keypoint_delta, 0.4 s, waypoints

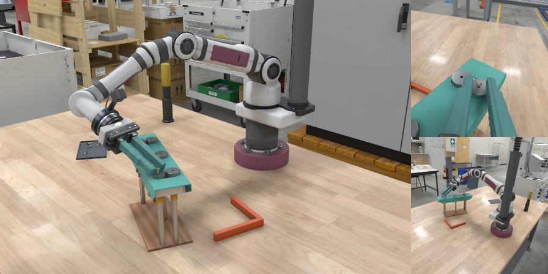R -113 407 877, 70 40 -59, -64 0 -76, 18. Camera 600, -1 36 93, 100 2 0

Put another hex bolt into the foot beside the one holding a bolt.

R496479512493506496501504505
